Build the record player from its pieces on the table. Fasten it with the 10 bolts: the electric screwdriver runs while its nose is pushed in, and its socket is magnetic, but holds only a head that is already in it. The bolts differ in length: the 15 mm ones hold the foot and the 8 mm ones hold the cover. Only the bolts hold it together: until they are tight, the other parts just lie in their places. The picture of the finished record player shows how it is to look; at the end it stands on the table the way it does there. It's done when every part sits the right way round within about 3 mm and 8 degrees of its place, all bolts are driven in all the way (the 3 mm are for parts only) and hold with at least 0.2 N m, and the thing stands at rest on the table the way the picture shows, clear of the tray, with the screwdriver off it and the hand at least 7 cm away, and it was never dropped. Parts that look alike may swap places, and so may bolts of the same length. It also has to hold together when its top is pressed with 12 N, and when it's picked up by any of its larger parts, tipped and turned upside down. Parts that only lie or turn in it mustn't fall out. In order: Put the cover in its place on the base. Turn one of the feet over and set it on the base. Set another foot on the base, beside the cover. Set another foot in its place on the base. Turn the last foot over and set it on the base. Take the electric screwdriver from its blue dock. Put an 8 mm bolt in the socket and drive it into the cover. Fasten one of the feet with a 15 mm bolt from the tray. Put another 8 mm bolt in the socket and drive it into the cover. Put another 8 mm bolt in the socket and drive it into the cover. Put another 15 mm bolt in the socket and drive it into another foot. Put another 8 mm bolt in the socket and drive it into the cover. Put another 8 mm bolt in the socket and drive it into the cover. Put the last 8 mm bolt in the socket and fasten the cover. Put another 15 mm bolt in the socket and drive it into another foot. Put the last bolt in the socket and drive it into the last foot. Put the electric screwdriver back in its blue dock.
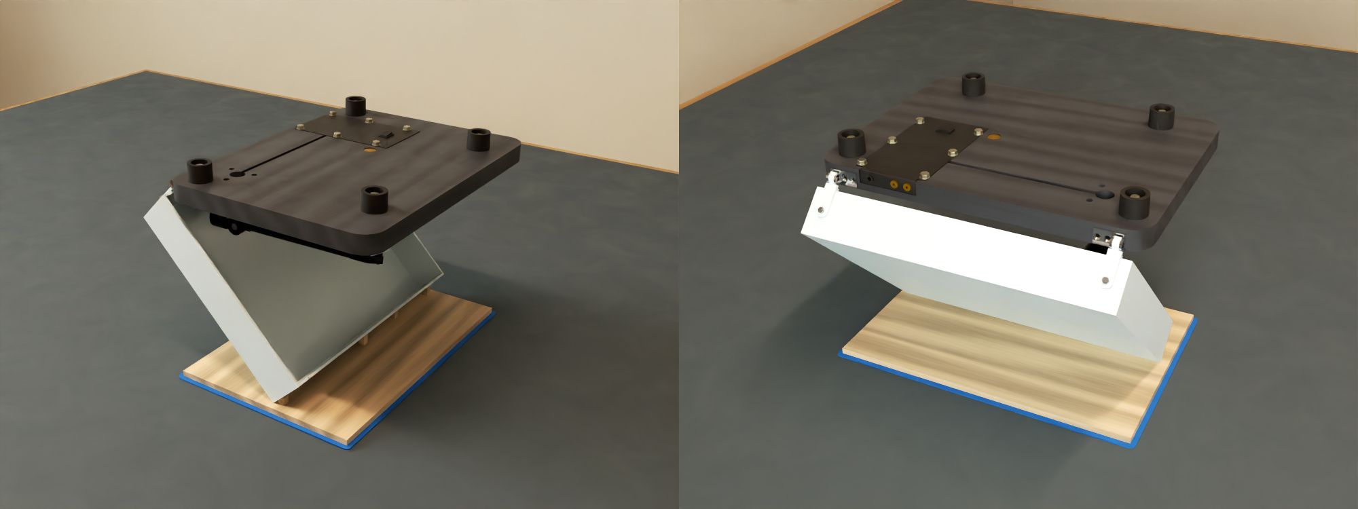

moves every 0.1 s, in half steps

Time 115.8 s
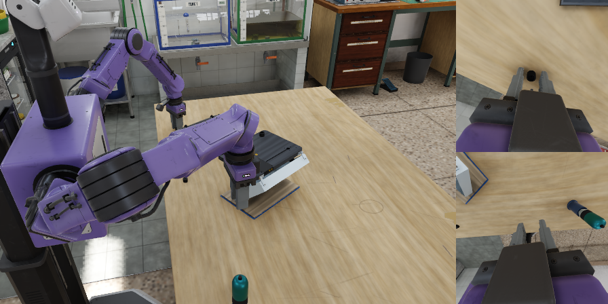C533 R506650416502600501530500405030e460580346 L440706613500600499562499421034e413591563

R463480361498512501500e426550384
R468480367497510502500e433568391
R472482381498508504500e446582406
R479486405497506502500
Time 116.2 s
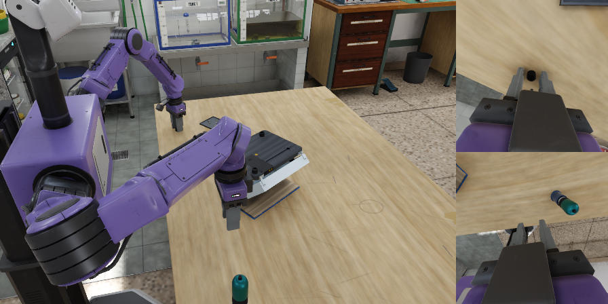C533 R500647396502600501525500403030e449590329 L439706613500600499562499421034e413591563

R485492432498506501500e473562450
hold
R496498481498502501500
hold
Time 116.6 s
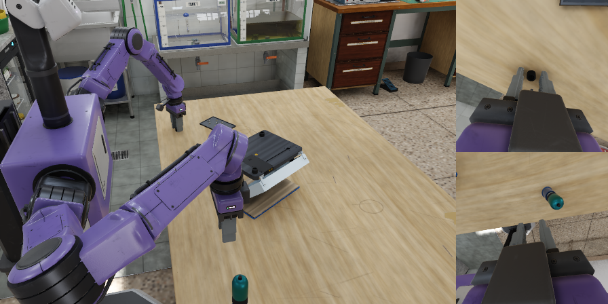C533 R499646388501600500522500403030e446597323 L440706613500600499562499421034e413590563

hold
hold
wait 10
L497500499
L496500498
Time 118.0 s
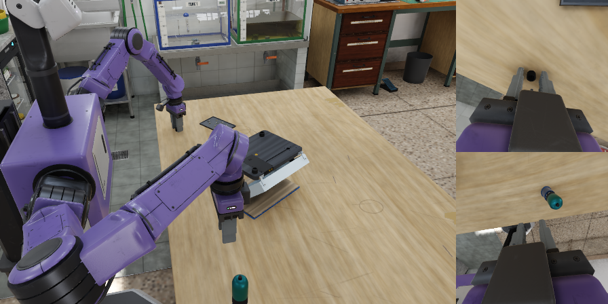C533 R499646388501600500522500403030e446597323 L440706613500600499562499421034e413590563

hold
L496500498
hold
hold
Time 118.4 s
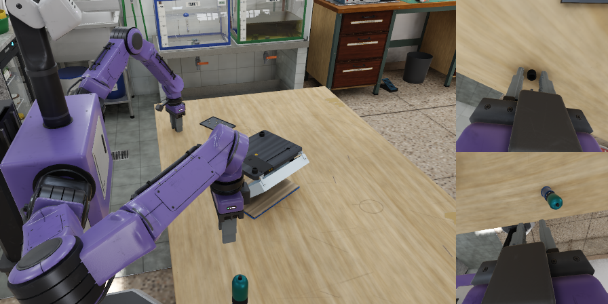C533 R499646388501600500522500403030e446597323 L439706613500600499562499421034e413590563

L500500500
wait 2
L500500500500500500494
hold
L500500500500500500494
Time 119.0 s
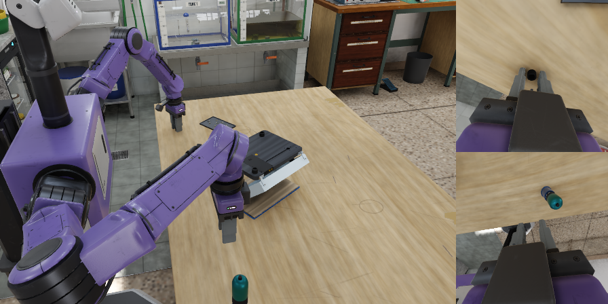C533 R499646388501600500522500403030e446597322 L439706613500600499562499421021e413590563

hold
L500500500500500500494
hold
L500500500500500500494
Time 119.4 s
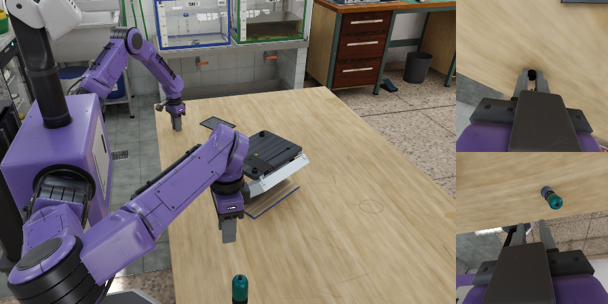C533 R499646388501600500522500403030e446597322 L439706613500600499562499421018e413590563

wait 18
L500496500
L500492500
L501480497
L502466492500502500500
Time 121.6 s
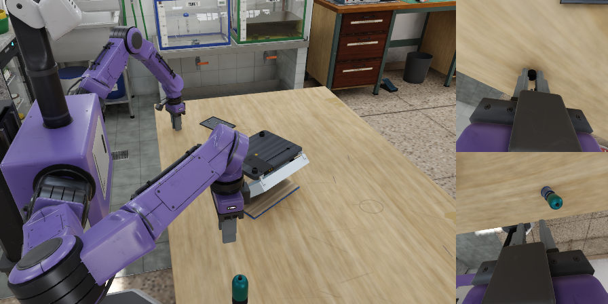C533 R499646388501600500522500403030e446597322 L439704613500600499562499421018e413590563

L509452477500506500500
L521442457500510500500
L534436433500516500500
L549434409500520500500
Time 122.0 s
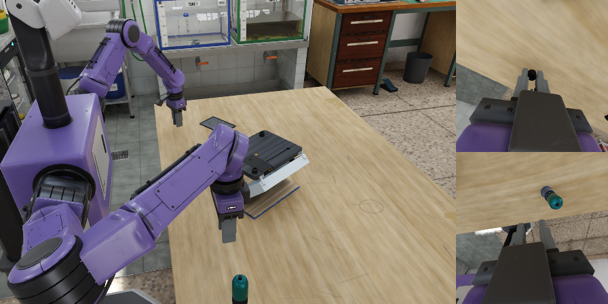C533 R499645388501600500522500403030e446597323 L442696606500600500557500418018e413582558

L559434392498524501500
L564438384498526501500
L567440382498528501500
L568442379498528501500
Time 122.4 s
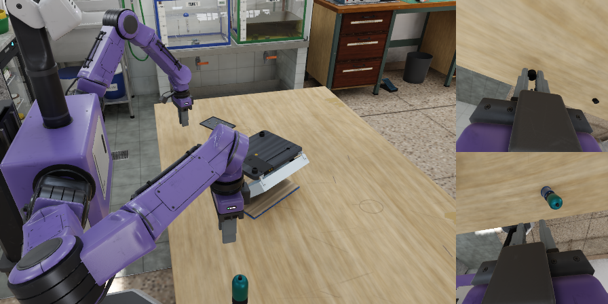C533 R499646387501600500522500403030e446597323 L452686590500600500546500411018e415572548

L569444378498530501500
L569446378498530501500
L569446378498530501500
L568446379499528498500
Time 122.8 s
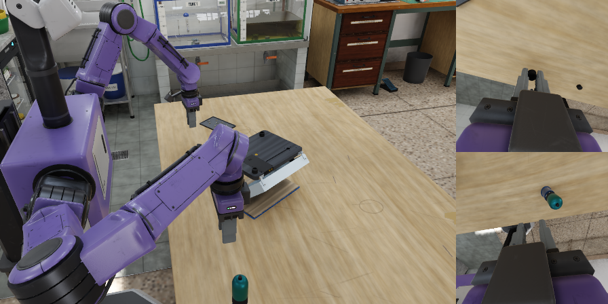C533 R499646387501600500522500403030e446597323 L462678572499600500531500405018e417565536

L566448377499528498500
L568452376499528498500
L570456375498530501500
L574458374498530501500
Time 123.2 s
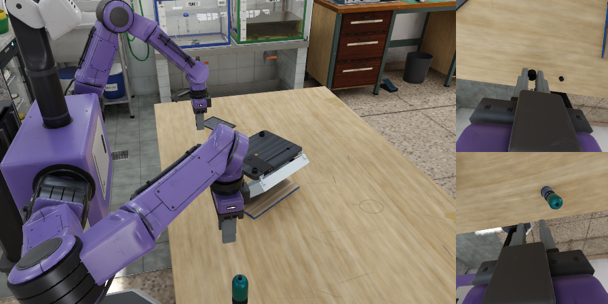C533 R499646387501600500522500403030e446597323 L473671553499600500517500401018e418561526

L576458373498530501500
L575456372497530499500
L571456374499530498500
L569456373499530498500
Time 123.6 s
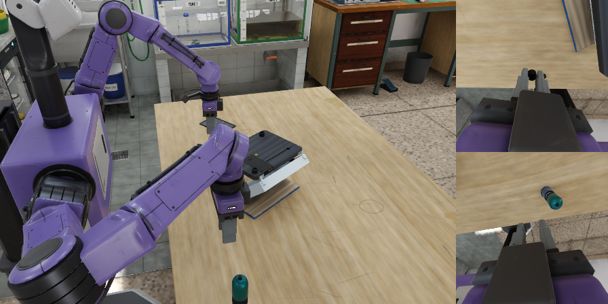C533 R499646387501600500522500403030e446597323 L484664534499600500501500400018e420560517

L568458376500530500500
L568462376498530501500
L569466378498530501500
L568470379497528499500
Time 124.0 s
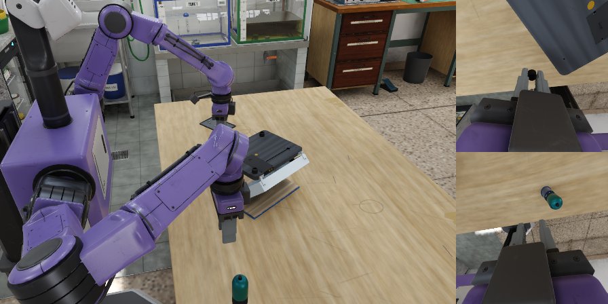C533 R499646387501600500522500403030e446597323 L495658516499600500485500401018e424560510

L560478393499524498500
L548488414499520498500
L532500440499514498500
L517506464
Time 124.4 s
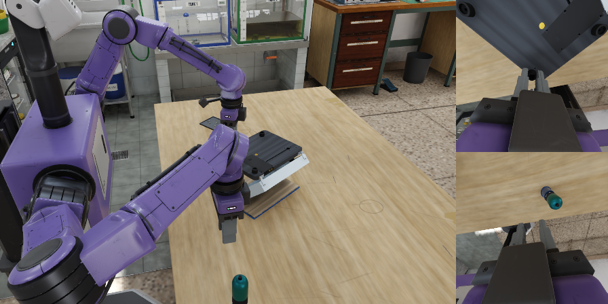C533 R499646387501600500522500403030e446597323 L502656503499600500475500403018e428563505

L508508483
R498500501 L503506493500502500500
hold
hold
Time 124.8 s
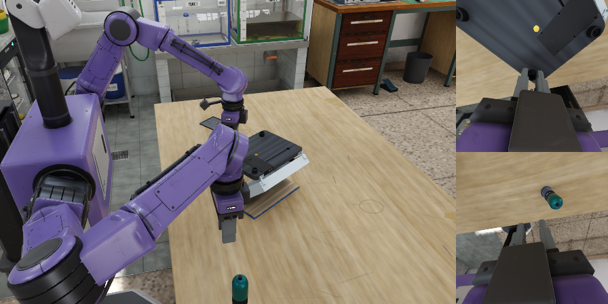C533 R498646388501600500522500403030e446598322 L502657501499600500474500403018e430563504

hold
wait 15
L498502501
L497504502
L495510503
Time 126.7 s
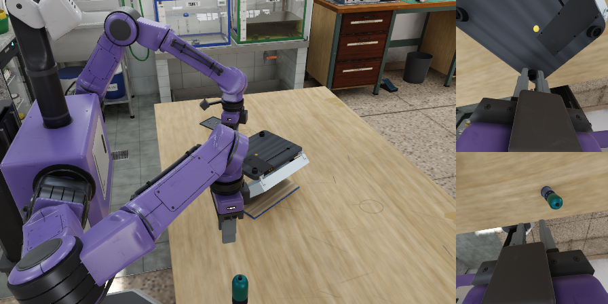C533 R498646387501600500522500403030e446598322 L502657501499600500474500403018e430564504

L492514503
L492518503
L492520503
L494520502
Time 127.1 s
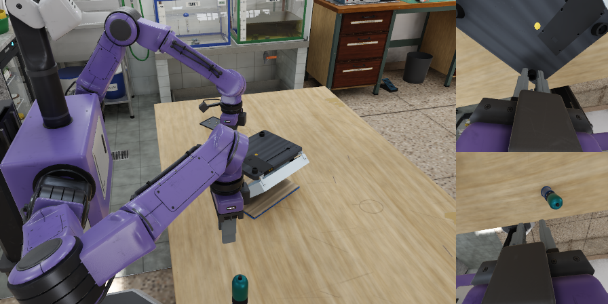C533 R498646387501600500522500403030e446598322 L501660502499600500474500403018e430564504

L494518502
hold
L497508499
L500504500
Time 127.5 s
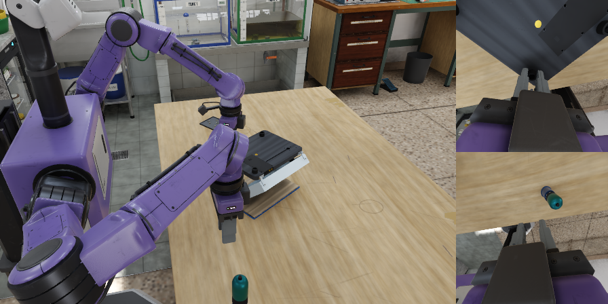C533 R498646387501600500522500403030e446598322 L501662502499600500474500403018e430564504

hold
hold
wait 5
L498502501
L497504499
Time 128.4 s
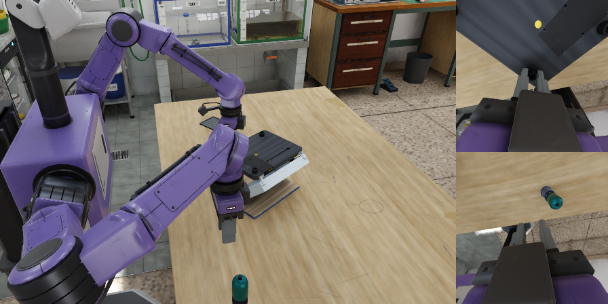C533 R498646387501600500522500403030e446598322 L501663502499600500474500403018e431564504

L497506499
L498506501
L500506500
L500506500
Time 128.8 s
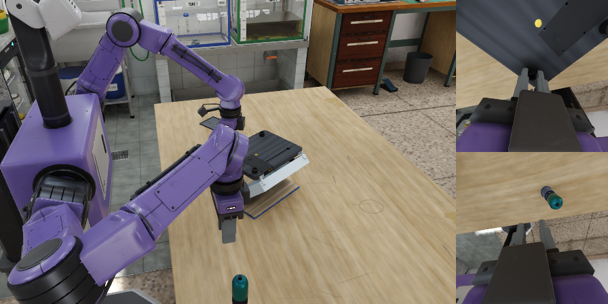C533 R498646387501600500522500403030e446598322 L501663502499600500474500403018e431564504

hold
L500500500
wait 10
L497500499
hold
hold
